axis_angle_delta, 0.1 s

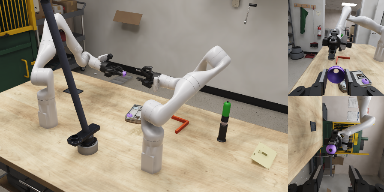R 537 41 204, 1 100 0, -4 0 100, 51. L 524 168 190, -1 -100 -8, -100 1 8, 34. Camera -912 -861 917, 77 46 -45, 52 -85 2

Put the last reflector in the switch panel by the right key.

right position: 0.1 1.9 -0.2; rotation: 0.03 0.98 0.20 2.3
left position: 1.2 -2.1 0.5; rotation: -0.71 -0.70 0.09 5.2; gripper: 2.5
